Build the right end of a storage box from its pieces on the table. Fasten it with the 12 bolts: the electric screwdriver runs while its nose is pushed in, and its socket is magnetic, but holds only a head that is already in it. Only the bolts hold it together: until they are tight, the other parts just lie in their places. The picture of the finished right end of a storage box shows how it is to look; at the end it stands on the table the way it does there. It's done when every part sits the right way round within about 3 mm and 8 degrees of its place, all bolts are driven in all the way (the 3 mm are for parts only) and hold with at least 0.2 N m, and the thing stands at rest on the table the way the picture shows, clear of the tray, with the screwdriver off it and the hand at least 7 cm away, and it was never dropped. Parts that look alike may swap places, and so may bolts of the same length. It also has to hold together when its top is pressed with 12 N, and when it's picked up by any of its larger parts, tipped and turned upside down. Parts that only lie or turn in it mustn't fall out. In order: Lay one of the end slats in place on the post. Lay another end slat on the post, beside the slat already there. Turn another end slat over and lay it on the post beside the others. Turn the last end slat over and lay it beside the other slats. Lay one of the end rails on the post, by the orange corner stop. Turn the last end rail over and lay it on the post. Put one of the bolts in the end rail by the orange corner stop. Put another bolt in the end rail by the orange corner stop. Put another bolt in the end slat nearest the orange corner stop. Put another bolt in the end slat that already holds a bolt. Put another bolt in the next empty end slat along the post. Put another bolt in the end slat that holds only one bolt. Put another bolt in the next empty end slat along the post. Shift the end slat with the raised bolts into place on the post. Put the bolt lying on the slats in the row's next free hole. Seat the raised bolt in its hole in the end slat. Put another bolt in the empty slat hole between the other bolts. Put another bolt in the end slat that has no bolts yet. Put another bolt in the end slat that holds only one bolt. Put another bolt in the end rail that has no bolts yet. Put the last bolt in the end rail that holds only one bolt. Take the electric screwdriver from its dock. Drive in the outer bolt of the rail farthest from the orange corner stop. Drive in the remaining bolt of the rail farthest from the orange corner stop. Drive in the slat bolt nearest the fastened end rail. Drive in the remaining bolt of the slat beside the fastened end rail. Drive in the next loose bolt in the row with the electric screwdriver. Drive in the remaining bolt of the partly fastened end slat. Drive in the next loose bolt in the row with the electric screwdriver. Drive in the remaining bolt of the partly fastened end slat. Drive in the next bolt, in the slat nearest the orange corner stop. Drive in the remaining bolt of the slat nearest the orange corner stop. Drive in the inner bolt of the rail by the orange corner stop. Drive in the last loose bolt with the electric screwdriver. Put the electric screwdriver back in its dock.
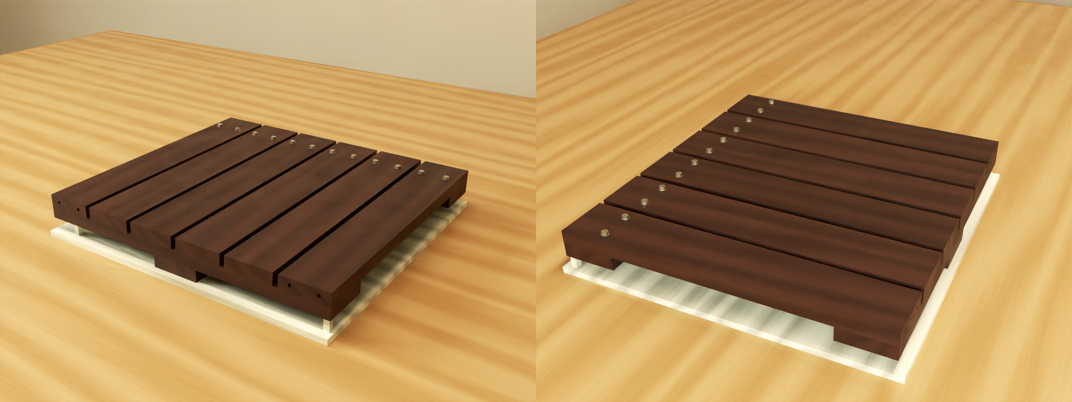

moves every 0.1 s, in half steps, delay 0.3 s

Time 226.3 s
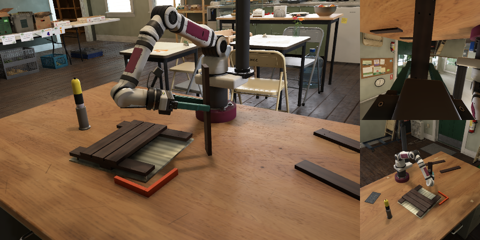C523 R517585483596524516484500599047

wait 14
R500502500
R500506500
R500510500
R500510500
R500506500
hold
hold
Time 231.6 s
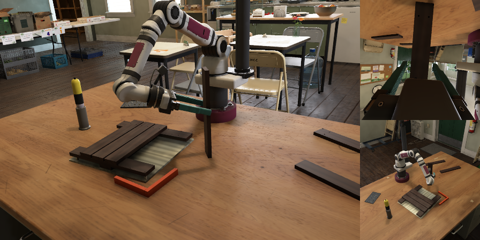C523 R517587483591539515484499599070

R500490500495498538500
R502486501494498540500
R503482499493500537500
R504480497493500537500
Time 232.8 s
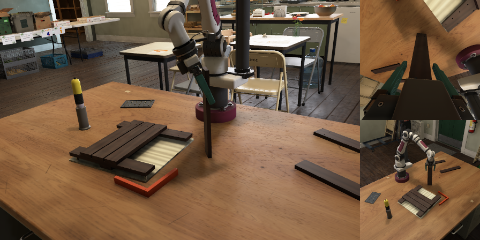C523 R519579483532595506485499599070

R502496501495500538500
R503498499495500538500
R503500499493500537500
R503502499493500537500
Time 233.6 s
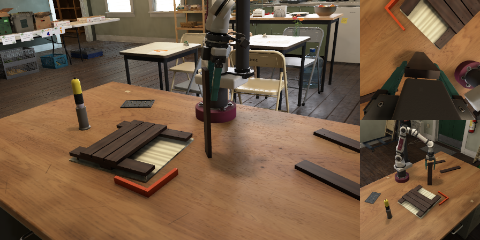C523 R520578483478598498485499599070

R503518499493500537500
R502522501495500538500
R502524501495500538500
R502526501493500537500
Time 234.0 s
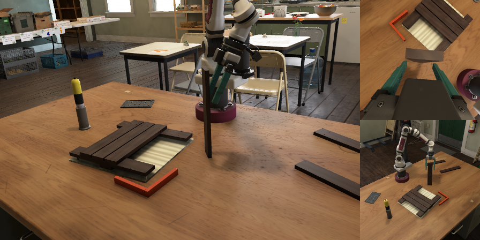C523 R520581483453588494485499599070

R503526499493500537500
R503522499494500536500
R504520500496500537500
R503518502495500538500
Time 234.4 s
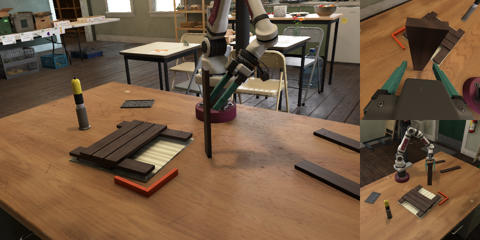C523 R521586483431571491486499599070

R504514500493498537500
R503510499493498537500
R502508501493500537500
R502508501495500538500
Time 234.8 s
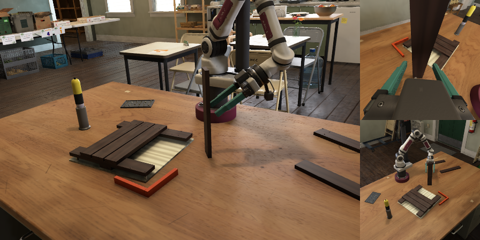C523 R521590483414550488486499599070

R502506501496500537500
R500504500495500538500
R500504500496500537500
R502502501496498532500
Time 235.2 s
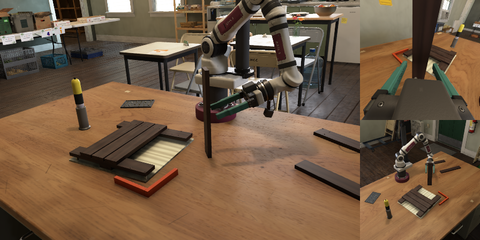C523 R522591483404524486486500599070

R502502501496498523500
R502502501498500512500
hold
hold
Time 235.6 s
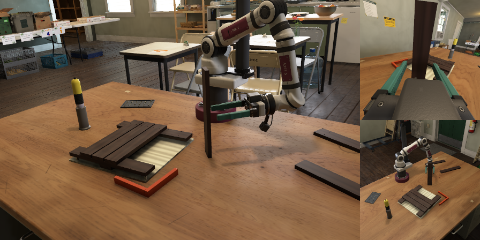C523 R522592483401502485485500599070

hold
hold
hold
hold
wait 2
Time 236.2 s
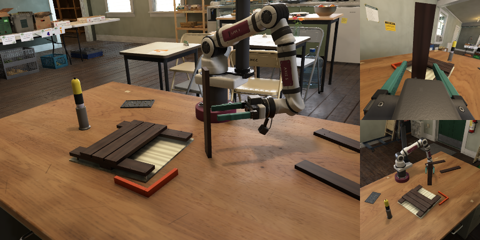C523 R522592484401500486486500599070

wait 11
R494500499
R488502498
R479502497498498499492
R474500497
R475500495
R481500496
R490500497
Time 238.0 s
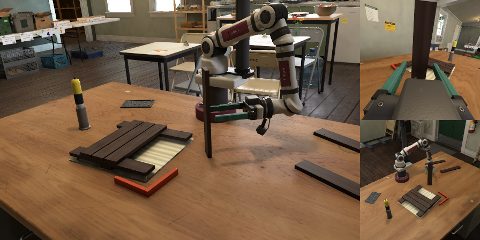C523 R519592483401500485485500599068

R496500500
hold
hold
R500500500500500500460
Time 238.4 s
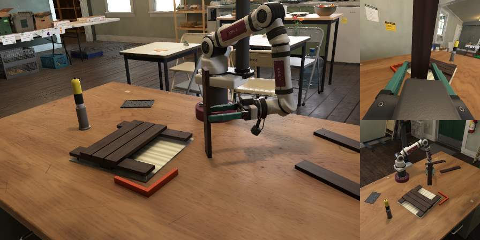C523 R516592482401500485485501599062

R500500500500500500460
R500500500500500500460
R500500500500500500460
R500500500500500500490
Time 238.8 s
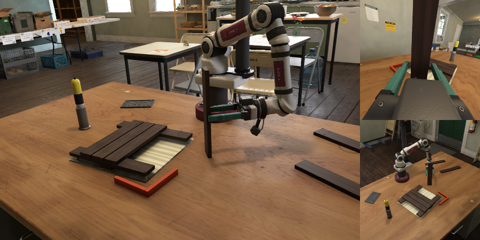C523 R515592482401500485485501599048

R500500500500500500490
R500500500500500500490
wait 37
R498492499
R496478500502498497500
R485464498504492489500
R474458497507488479500
R467462498508484473500
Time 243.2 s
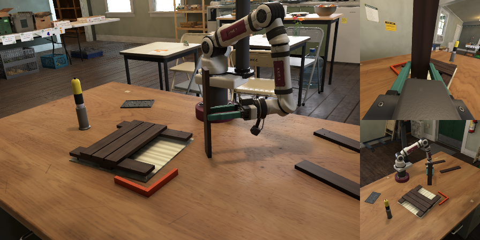C523 R515591482401501485485500599047

R467472498512482470500
R467482498515482469500
R467490498515482469500
R466496499515482469500
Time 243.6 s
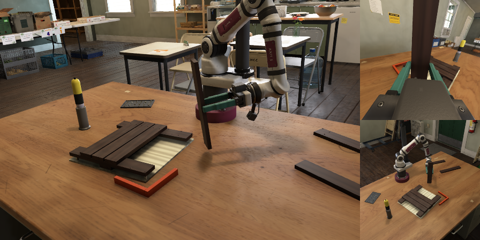C523 R510584482405518476475498597047

R467500502517482470500
R466506504518482471500
R467512502518482471500
R467516502521482471500
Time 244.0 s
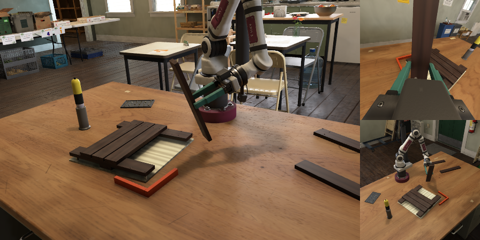C523 R503582481415542467461495592047

R468518505523484471500
R468522505522484473500
R468528505524484474500
R469530506525484475500
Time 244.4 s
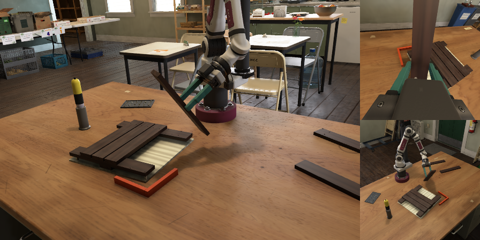C523 R496585482431563464448492585047

R471530507524484477500
R472530505521486479500
R473526503518488485500
R475524504518490487500
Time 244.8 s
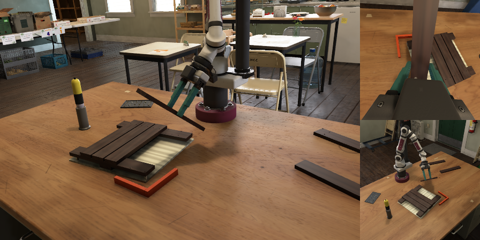C523 R489591483449580470437488577047

R477522503518490487500
R477522503518490487500
R476524505518490487500
R476528507520490488500
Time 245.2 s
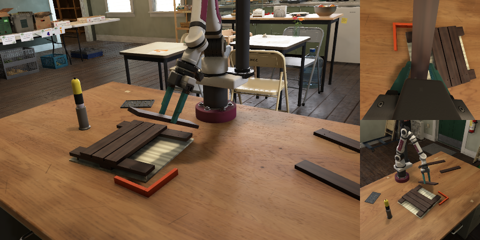C523 R484597484461589478429486569047

R474530506523488488500
R468538507526486487500
R465546510529486484500
R465548510528486486500
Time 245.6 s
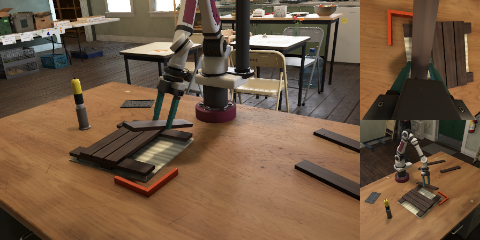C523 R479602485471595488423484562047

R473544508524488490500
R481536505515492494500
R492526502
R497514501
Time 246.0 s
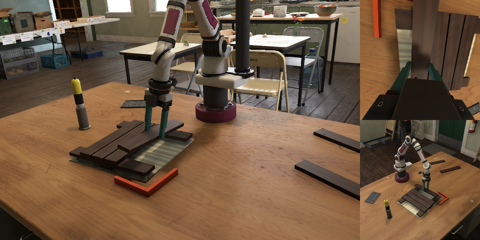C523 R472612487482598505416482551047

hold
R500500500
hold
hold
